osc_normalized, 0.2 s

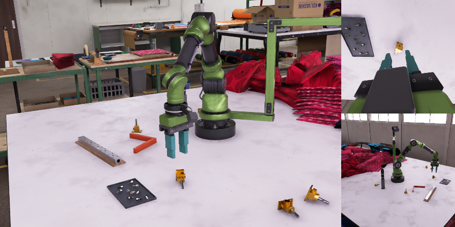R 459 7 102, -1 -1 -100, -89 45 1, 40. Camera 1450 399 540, -89 -36 -29, -37 93 -4

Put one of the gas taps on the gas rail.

[0.045, 0.035, -0.063, -0.049, 0.080, -0.213, 0.60]
